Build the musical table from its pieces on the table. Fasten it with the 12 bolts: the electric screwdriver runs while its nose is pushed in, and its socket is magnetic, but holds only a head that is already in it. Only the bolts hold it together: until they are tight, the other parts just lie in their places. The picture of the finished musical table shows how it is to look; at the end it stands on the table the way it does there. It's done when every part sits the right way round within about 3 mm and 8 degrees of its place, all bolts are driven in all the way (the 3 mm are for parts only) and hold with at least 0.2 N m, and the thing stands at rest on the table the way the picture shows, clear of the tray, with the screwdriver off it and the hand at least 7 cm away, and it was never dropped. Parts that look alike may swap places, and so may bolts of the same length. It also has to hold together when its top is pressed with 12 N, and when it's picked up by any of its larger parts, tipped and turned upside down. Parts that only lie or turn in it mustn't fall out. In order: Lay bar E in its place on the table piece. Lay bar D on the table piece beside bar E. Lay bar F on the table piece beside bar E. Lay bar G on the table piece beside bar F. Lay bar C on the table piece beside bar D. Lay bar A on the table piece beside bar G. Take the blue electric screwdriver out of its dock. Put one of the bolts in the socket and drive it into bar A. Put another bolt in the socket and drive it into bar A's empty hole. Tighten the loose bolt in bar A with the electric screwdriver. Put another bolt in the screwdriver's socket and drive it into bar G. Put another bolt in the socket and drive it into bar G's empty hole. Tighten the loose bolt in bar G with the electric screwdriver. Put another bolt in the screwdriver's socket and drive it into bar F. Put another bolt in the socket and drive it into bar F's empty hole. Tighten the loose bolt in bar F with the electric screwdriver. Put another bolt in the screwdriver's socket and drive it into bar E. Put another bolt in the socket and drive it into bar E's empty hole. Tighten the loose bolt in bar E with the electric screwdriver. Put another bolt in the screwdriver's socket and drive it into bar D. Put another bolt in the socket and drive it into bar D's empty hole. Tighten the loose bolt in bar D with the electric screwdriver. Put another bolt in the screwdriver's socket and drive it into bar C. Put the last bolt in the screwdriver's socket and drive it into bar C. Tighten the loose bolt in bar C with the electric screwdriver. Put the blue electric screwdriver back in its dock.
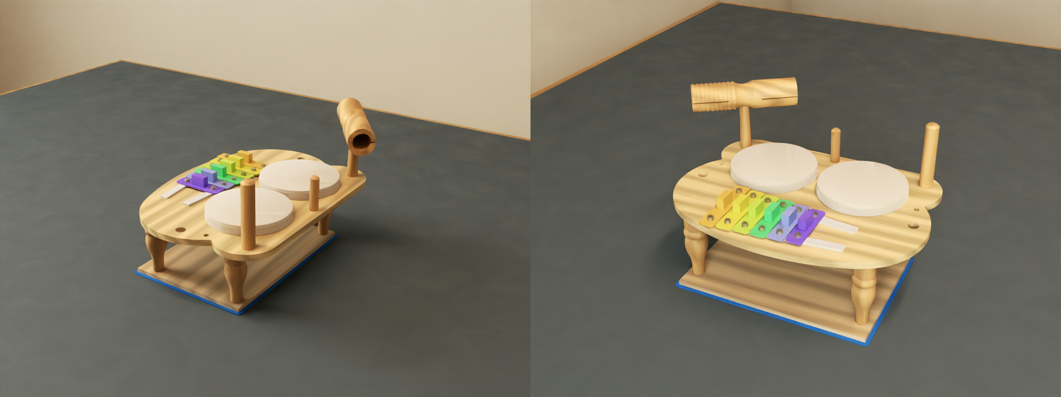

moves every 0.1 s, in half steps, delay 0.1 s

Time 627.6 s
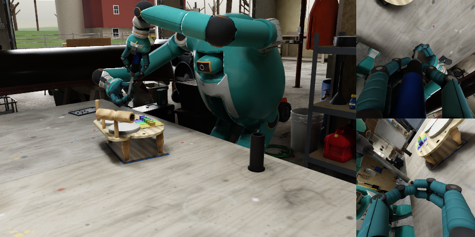C516 R449568570565530430437573474000t500494628i512505630m488504630e446553678 L457538561474590536405470508017t500517645i512482646m488484647e531504498

L498504498510470490500
L498504500512468487500
L498504500512468487500
L498502500512466487500
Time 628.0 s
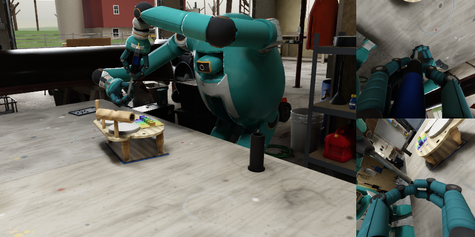C516 R449568570565530430437573474000t500495628i512505630m488504630e446553678 L456539561474589537404479483017t500517645i512482646m488484647e531504497

L500504498512466487500
L502504498512468487500
L502506500512468487500
R500498500 L502506500512468487500
